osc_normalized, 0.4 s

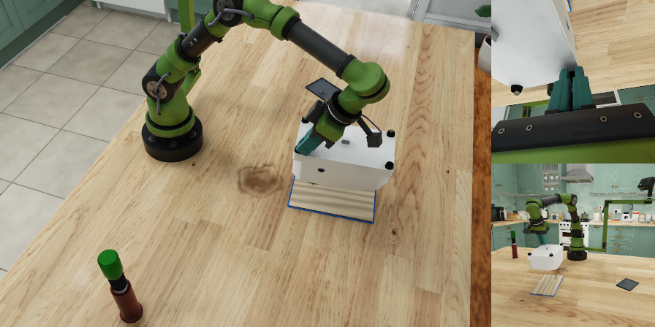R 393 -108 216, -45 0 -89, 0 -100 0, 8. Camera 497 -789 904, -22 63 -74, 94 34 0

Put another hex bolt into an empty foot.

[0.000, 0.000, 0.000, 0.000, 0.000, 0.000, 0.50]
